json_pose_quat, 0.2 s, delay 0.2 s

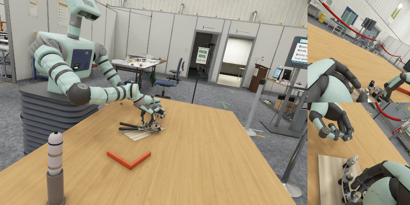R 564 -60 39, 0 0 -100, 98 18 0, 21, tips 12 22 105, 20 56 105, 5 56 105. L 598 30 53, -25 -95 -18, -97 25 0, 5, tips 15 -27 91, 15 -52 92, 6 -36 62. Base. Camera 739 -945 449, -16 94 -30, 97 21 14
{"right": {"position": [0.564, -0.060, 0.039], "rotation": [0.001, 0.639, 0.769, -0.001], "gripper": 0.021, "thumb": [0.012, 0.022, 0.105], "index": [0.020, 0.056, 0.105], "middle": [0.005, 0.056, 0.105]}, "left": {"position": [0.598, 0.030, 0.053], "rotation": [0.508, 0.470, -0.607, 0.390], "gripper": 0.005, "thumb": [0.015, -0.027, 0.091], "index": [0.015, -0.052, 0.092], "middle": [0.006, -0.036, 0.062]}, "base": [0.000, 0.000, 0.000]}

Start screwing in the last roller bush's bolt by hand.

{"right": {"position": [0.563, -0.061, 0.049], "rotation": [0.002, 0.640, 0.769, -0.001]}}
